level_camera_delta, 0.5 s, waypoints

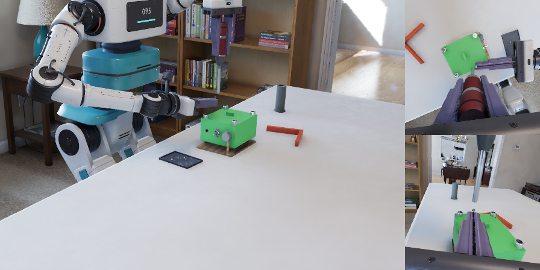R 49 467 1631, 74 14 66, 67 -1 -74, 2. L 68 302 1646, 0 100 0, -74 0 -67, 34. Camera 615, 1 34 94, 100 -3 0

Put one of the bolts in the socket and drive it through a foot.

R499499500500500500498 L491504492500500500466
